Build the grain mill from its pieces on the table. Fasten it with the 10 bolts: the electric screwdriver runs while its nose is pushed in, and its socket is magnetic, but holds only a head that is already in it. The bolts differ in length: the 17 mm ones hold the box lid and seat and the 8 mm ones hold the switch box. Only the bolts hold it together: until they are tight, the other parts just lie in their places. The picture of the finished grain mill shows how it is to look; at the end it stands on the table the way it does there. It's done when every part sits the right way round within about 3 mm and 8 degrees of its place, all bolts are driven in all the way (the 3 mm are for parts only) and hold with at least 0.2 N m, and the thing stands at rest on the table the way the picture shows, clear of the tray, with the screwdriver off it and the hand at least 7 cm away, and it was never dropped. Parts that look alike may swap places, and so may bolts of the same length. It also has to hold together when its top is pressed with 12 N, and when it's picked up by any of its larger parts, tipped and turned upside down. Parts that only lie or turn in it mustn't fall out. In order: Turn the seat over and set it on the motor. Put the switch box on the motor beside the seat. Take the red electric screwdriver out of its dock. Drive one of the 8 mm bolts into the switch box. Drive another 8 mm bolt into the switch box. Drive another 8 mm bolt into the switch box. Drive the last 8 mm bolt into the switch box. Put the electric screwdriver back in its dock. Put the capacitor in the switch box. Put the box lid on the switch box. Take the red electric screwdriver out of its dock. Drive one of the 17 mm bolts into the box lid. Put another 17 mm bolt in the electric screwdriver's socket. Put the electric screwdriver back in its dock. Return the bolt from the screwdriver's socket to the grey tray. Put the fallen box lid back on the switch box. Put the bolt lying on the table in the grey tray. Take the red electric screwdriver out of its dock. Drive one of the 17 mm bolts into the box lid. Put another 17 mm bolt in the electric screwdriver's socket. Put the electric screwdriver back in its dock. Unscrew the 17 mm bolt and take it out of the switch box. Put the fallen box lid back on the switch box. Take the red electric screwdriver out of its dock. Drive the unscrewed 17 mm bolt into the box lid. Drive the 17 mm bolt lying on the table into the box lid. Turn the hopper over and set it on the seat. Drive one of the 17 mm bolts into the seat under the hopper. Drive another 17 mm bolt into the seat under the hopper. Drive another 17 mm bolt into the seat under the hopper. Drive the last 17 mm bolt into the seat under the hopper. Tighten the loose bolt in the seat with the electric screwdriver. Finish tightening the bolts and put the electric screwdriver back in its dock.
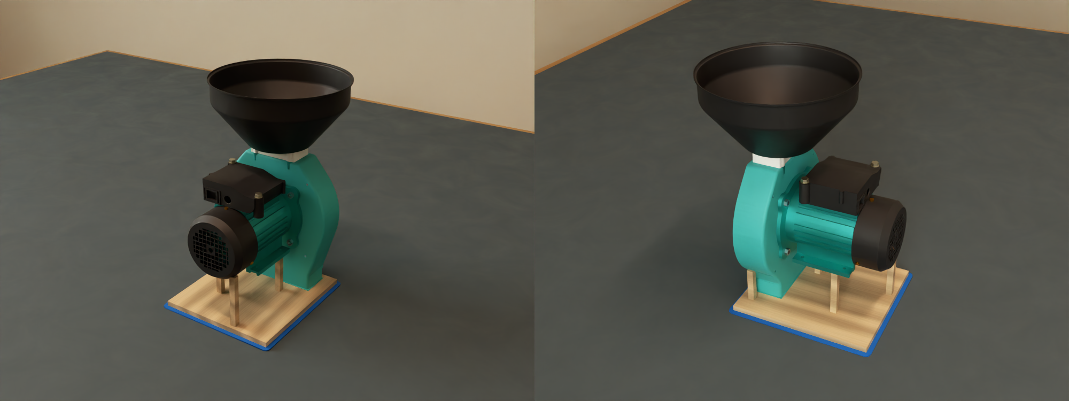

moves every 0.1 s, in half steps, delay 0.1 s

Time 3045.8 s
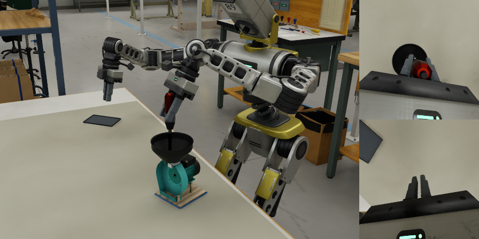C522 R428636630485598486567500426009e468611696 L490613527457587477454500589030e577592518

L502506500
L502506500
L500506500
L500504500
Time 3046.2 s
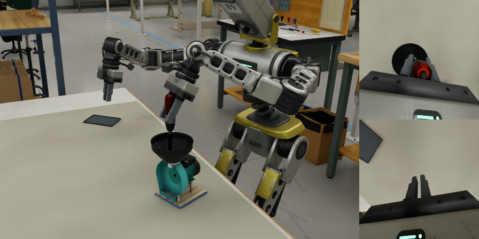C522 R428636630485598486567500426009e468611696 L490614527457587478454500589030e578593518

hold
hold
hold
hold
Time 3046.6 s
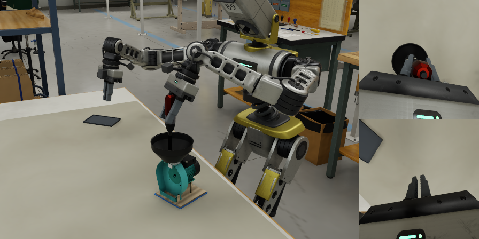C522 R428636630485598486567500426009e468611696 L490614527457587477454501589030e578593518

hold
hold
hold
hold
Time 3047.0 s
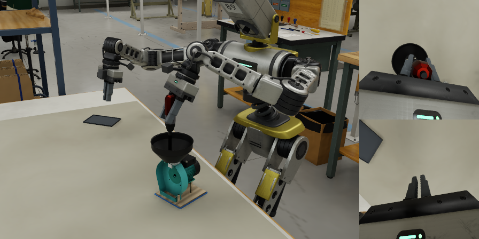C522 R428636630485598486567500426009e468611696 L490614527457587477454501589030e578593518

hold
hold
hold
hold
